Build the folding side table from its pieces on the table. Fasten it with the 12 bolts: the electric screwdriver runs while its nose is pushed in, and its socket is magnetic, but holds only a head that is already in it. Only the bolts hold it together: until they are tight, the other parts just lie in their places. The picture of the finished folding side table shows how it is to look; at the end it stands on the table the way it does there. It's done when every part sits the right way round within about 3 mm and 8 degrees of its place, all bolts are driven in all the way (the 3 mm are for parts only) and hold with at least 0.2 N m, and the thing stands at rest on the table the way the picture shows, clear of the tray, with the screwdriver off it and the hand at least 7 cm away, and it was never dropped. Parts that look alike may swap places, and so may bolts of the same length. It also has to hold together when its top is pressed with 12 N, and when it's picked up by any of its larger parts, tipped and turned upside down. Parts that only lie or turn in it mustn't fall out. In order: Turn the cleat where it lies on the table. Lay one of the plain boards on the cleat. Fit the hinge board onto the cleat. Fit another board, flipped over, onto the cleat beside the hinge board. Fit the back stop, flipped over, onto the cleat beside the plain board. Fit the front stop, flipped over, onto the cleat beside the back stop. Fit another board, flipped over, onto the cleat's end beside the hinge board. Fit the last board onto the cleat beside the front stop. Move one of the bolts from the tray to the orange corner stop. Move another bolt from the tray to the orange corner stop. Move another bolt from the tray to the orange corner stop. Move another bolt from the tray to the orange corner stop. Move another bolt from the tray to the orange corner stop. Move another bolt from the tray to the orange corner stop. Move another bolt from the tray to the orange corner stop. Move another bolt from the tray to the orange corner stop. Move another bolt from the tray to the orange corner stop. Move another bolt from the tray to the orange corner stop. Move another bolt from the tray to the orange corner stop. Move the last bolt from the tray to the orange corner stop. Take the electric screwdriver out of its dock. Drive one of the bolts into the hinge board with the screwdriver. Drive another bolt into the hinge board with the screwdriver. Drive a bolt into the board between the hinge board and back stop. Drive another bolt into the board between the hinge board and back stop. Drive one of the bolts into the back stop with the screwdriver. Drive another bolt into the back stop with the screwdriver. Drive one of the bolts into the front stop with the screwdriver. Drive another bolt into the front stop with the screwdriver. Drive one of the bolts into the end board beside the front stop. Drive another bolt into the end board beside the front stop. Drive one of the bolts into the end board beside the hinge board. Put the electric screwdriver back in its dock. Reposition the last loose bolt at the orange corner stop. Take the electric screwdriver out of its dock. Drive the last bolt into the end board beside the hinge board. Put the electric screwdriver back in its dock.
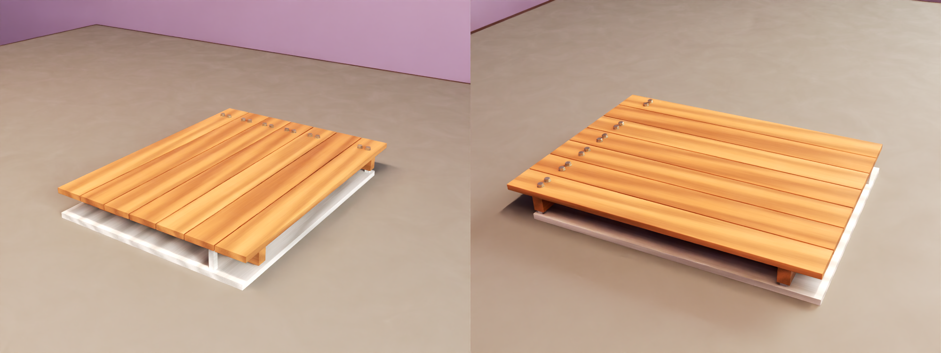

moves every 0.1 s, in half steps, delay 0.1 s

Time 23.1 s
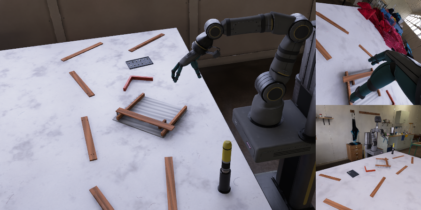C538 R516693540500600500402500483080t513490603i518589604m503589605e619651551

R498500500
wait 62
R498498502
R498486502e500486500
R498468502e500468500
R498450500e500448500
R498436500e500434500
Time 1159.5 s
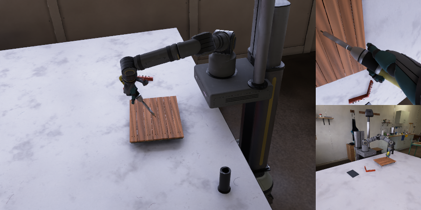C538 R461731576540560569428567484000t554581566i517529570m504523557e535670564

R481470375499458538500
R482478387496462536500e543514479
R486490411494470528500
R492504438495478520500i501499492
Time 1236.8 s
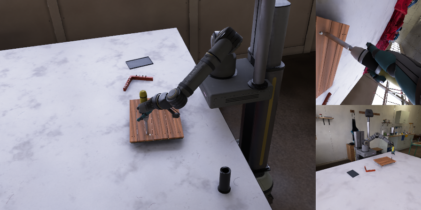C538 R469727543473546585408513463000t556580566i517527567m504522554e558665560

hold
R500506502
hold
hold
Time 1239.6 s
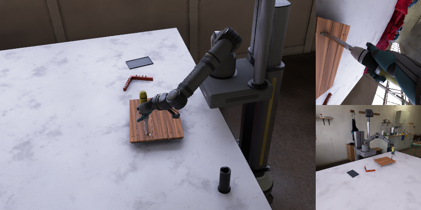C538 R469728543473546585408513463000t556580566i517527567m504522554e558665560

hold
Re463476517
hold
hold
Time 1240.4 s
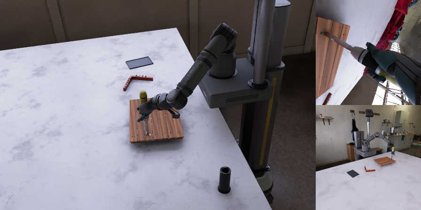C538 R469728543473545585408513463000t556580566i517527567m504522554e553662562

hold
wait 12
Re490502501
hold
hold
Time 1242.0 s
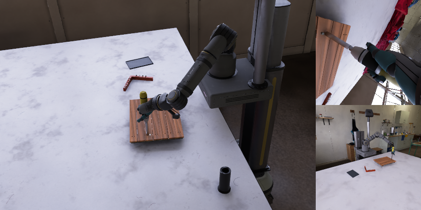C538 R469728543472545585408513463000t556580566i517527567m504522554e553662562

hold
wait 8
R498500502
R500496504502500500500
R503498516490500503500
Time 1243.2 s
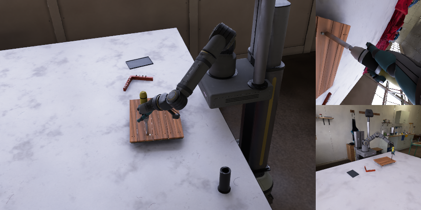C538 R469728543473545585408513464000t556580566i517527567m504522554e552662562

R506504532478500505500
R509512545466500508500
R510518551459500509500
R510522553457500509500
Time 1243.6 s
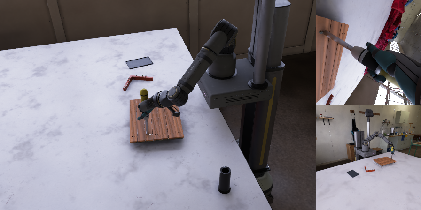C538 R469728546471551581408507463000t556580565i517527567m504522554e555658565

R510524553457500509500
R509524547460502507500
R509524541464502506500
R508516534472502504500
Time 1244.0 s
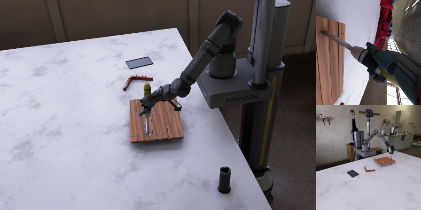C538 R471732554468569565408492463000t556580565i517527567m504522554e561651570

R506508524482500503500
R503496518
R501486514
R501476512
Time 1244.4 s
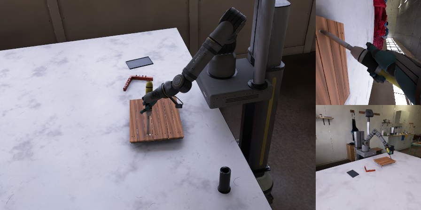C538 R472734557467574558408487464000t556580565i517527567m504522554e563650571

R501468510
R501472508
hold
hold
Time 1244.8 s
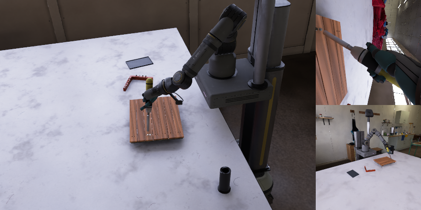C538 R472730558467574558408487464000t556580565i517527567m504522554e563646574

R500496502
hold
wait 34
R498496506
R499492516502506494500
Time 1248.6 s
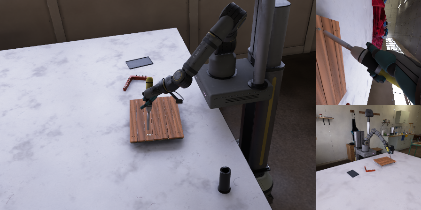C538 R472729558467574558408487464000t556580565i517527567m504522554e563646574

R498488534505512488500
R496486560510520475500
R494484585514526465500
R491486603513530457500
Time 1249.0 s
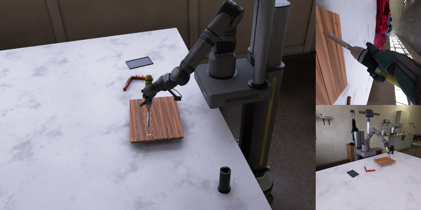C538 R472728566479574564404497471000t556580565i517527567m504522554e559643578

R490490613511532451500
R490498619506532445500
R490504623500530444500
R493512629492528444500
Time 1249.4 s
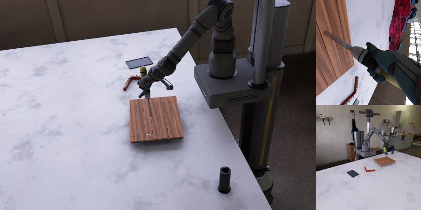C538 R472727581506572569403521486000t556580565i517527567m504522554e552640584

R493518631484526447500
R493524635479524451500
R493528635473522456500
R493532635467520460500
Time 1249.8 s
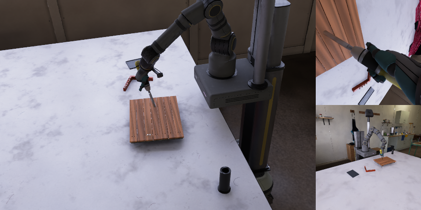C538 R472730601535571561412547497000t556580565i517527567m504522554e542639591

R495536637464518466500
R496540641458516473500
R498540642455516481500
R498536642453514489500
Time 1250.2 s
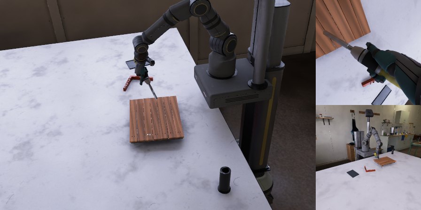C538 R473736621554572543422562494000t556580565i517527567m504522554e532640600

R498528640452514497500
R502522640454514503500
R504516640455514511500
R507516638457514519500
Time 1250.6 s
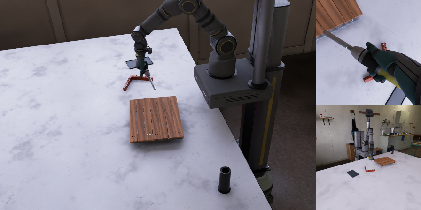C538 R472741641559579519423562485000t556580565i517527567m504522554e524642613

R509516636460514527500
R509516636464516535500
R507514634471518540500
R507514636477520546500
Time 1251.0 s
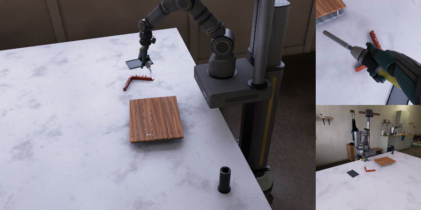C538 R473745664546589495413544480000t556580565i517527567m504522554e522646634

R507514636485522549500
R509516634492524553500e528522588
R511514632500526552500
R511514628506528552500
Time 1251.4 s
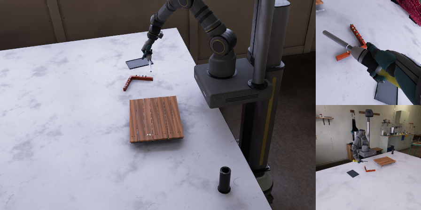C538 R474747684520597485402518489000t556580565i517527567m504522554e526650648

R510516620511528549500
R506526594513526541500
R504538562514520531500
R498548528
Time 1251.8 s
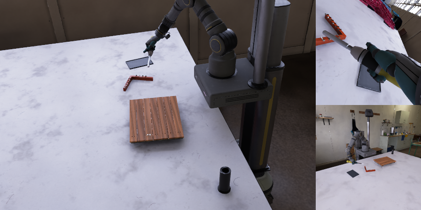C538 R474750699497599488400497502000t556580565i517527567m504522554e531652656

R496550504507506510500
R495540492
R497526490
R497514492
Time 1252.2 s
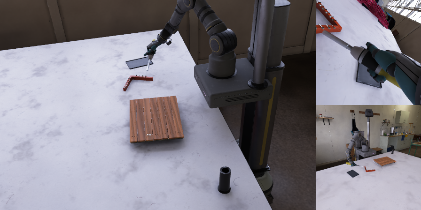C538 R474758701491599492401491506000t556580565i517527567m504522554e532657661

hold
hold
hold
hold
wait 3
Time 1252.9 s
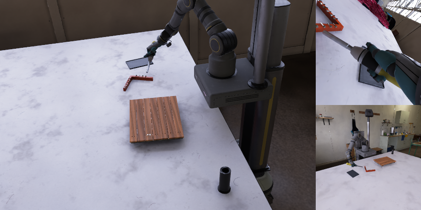C538 R473759701491599492401491506000t556580565i517527567m504522554e532657662

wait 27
R500498496
R499498492500502502500
R499498486
R499498484
R499500482
R497500484
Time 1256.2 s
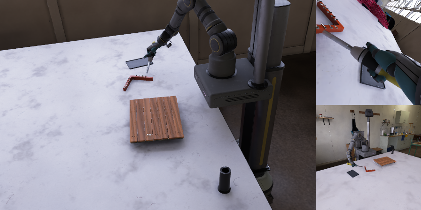C538 R473759699490599492401490506000t556580565i517527567m504522554e532656661

R497500482
R497500482
R497500482
R497500486
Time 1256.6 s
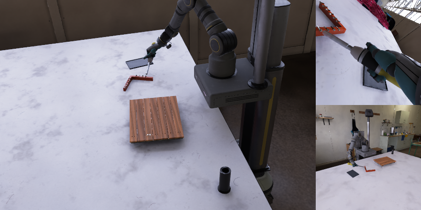C538 R473760696490599493401490506000t556580565i517527567m504522554e532656661

R497500488
hold
R498498494
R498498494
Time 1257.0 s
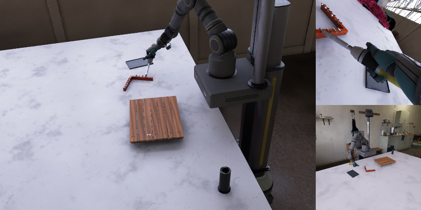C538 R472760695490599493401490506000t556580565i517527567m504522554e532655660

R498498494
R498500494
R500500494
R500498500
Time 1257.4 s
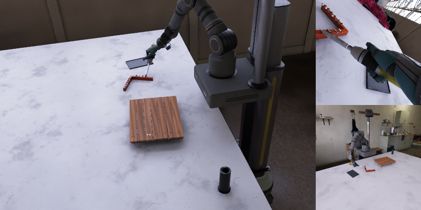C538 R472760694490599493401490507000t556580565i517527567m504522554e532655660

hold
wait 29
R500498498
R500498498502502500500
hold
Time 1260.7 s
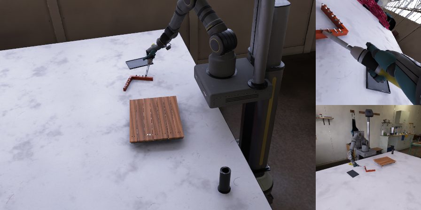C538 R472760694490599493401490507000t556580565i517527567m504522554e532655660

R500500498
R498500500
hold
R498502500
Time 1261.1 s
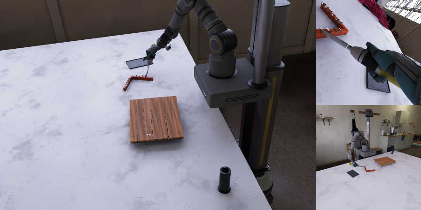C538 R472761694490599493401490507000t556580565i517527567m504522554e532655660

hold
R500502498
R500504500498500500500
R500514500488500503500
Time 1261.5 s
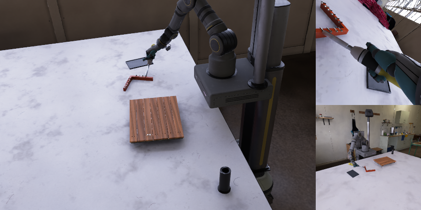C538 R472761694490599493401490507000t556580565i517527567m504522554e532656660

R500526502478498505500
R500536500468498508500
R502538498466500504500
R504528496471504490500
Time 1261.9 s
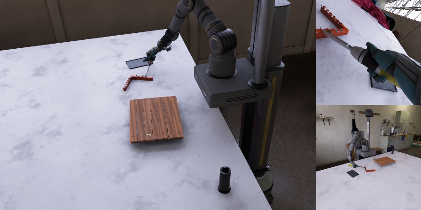C538 R472766694487597480401488508000t556580565i517527567m504522554e531662665

R508516495480506473500
R510504493485508461500
R510498493489508453500
R512496495491508451500
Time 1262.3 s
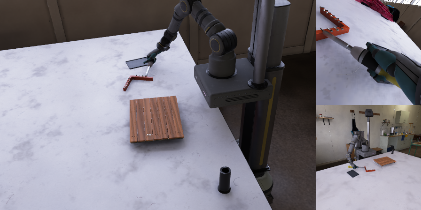C538 R474768693501595469401505512000t556580565i517527567m504522554e526664663

R510494495490508449500
R510494495490508449500
R510492495490508449500
R510490497490508449500
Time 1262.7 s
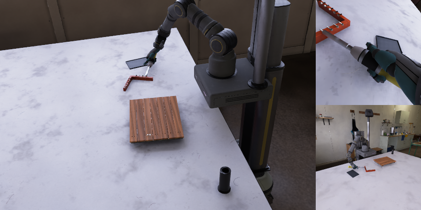C538 R476768692521591464405528515000t556580565i517527566m504522554e521665659

R510490497490508449500
R510488497490508449500
R510490497493508450500
R508492497496506464500
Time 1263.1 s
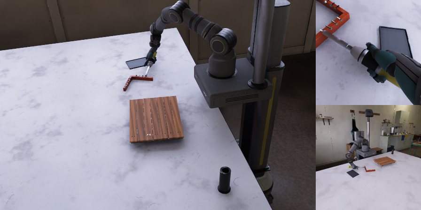C538 R479766692545578457419556516000t556580565i517527566m504522554e513672654

hold
hold
hold
hold
